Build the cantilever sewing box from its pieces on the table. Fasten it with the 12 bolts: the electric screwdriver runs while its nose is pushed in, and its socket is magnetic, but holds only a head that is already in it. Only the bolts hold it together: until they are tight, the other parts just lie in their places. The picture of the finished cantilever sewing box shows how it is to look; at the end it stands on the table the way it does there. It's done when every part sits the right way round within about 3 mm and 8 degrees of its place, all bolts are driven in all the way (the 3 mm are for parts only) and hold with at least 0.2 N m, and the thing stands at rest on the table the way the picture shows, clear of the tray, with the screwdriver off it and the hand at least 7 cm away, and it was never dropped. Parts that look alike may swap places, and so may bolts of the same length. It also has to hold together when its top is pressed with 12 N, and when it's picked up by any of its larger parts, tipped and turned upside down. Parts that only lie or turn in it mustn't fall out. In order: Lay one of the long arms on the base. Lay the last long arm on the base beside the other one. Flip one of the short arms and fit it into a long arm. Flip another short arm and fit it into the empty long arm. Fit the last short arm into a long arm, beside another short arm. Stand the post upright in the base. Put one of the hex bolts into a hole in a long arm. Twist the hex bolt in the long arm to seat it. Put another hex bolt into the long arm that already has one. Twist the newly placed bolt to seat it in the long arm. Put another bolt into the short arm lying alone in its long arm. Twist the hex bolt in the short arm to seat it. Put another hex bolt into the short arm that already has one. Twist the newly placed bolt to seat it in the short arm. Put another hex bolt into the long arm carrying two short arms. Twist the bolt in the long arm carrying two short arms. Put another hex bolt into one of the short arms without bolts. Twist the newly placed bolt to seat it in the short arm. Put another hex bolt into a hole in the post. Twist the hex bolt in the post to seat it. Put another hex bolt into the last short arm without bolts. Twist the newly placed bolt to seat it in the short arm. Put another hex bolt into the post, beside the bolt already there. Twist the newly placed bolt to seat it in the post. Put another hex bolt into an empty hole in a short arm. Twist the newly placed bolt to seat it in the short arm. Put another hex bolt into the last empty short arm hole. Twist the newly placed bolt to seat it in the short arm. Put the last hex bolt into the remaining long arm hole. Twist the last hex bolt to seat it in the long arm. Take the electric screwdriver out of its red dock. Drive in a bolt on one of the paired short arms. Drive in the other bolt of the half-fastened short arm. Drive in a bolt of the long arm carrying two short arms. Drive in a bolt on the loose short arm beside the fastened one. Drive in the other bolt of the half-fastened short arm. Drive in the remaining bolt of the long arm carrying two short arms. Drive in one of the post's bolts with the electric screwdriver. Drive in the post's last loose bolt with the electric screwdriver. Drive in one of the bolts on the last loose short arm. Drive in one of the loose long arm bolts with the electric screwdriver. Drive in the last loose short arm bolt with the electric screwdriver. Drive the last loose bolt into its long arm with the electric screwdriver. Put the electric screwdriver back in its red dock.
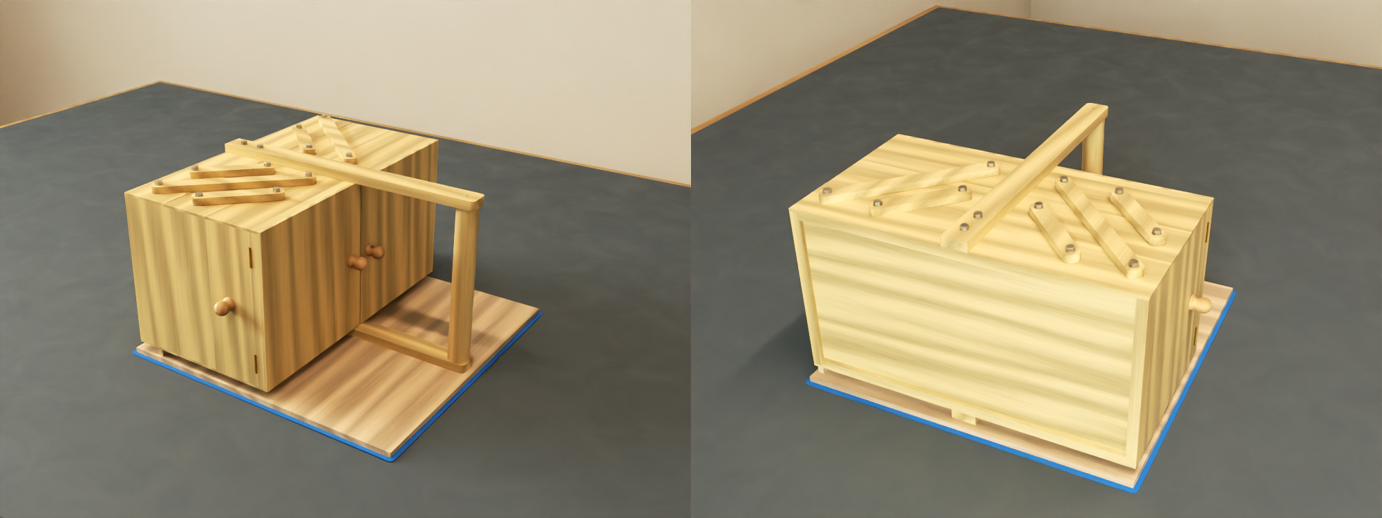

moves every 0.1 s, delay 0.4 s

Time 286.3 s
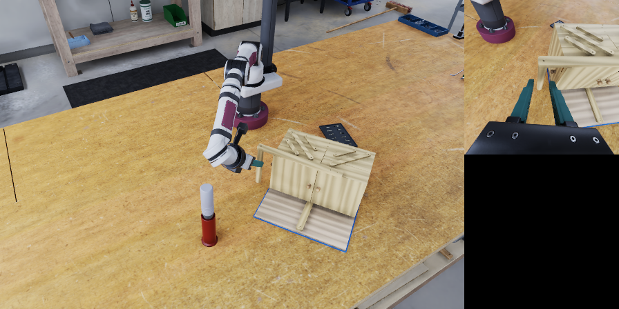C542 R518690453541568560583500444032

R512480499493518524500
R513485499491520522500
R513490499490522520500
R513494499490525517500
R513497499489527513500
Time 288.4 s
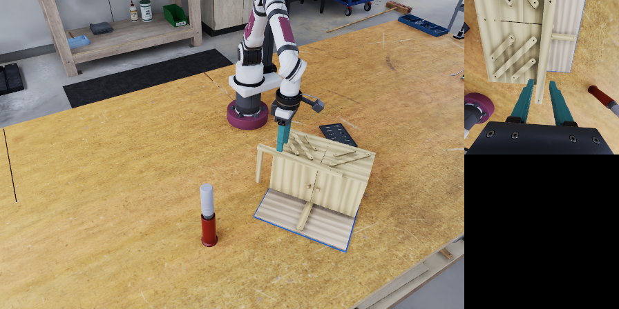C542 R537672452499600502456501410032

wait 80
R500502500
R500509500500501500500
R500515500
R501516501500501500500
R501514501
R500510500
R500507500
R500504500
hold
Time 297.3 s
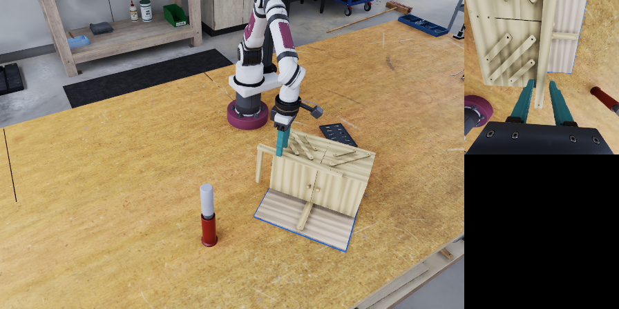C542 R537676452499600502455501411032

hold
R500500500500500500468
hold
hold
hold
hold
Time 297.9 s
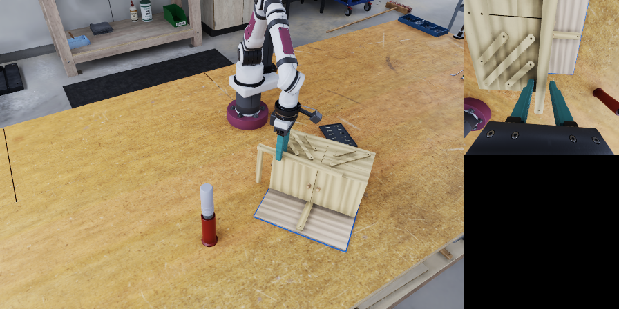C542 R537681452499600502454501411032

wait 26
R500499500
R501493499499499500500
R502486497498496500500
R504486495498491500500
R506489493499487500500
R507492492500484500500
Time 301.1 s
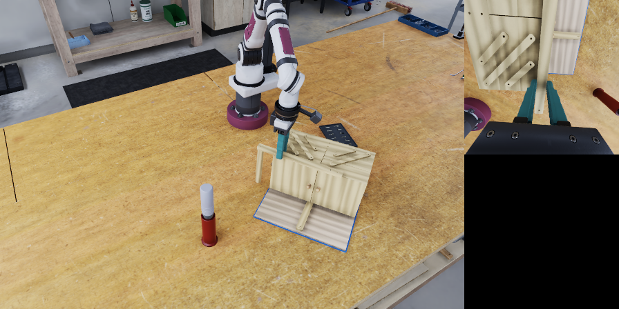C542 R537680452499600502454501411020

R508494492500483500500
R508496492500483501500
R507496492500483501500
R507496491500483500500
R508497491500483500500
